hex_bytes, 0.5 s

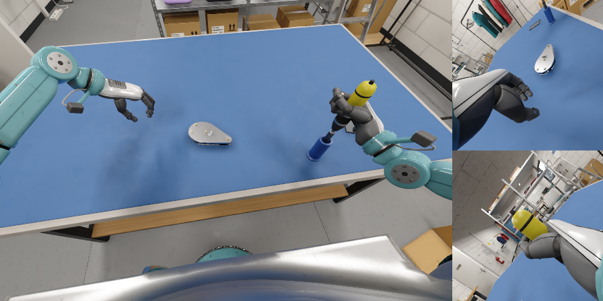R 236 306 334, -93 -10 36, 36 0 93, 0, tips 35 66 102, 20 37 70, 6 36 68. L -270 431 400, 1 100 0, -88 1 -48, 30, tips 15 -25 125, 21 -69 125, 4 -70 125. Base. Head -8 58. Camera 1295, 0 85 53, 100 0 0

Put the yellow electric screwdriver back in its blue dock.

5FE8067BD800800800FFF800800800800800800800800800800800800800800800B03800800800800800800800800800800800800800800
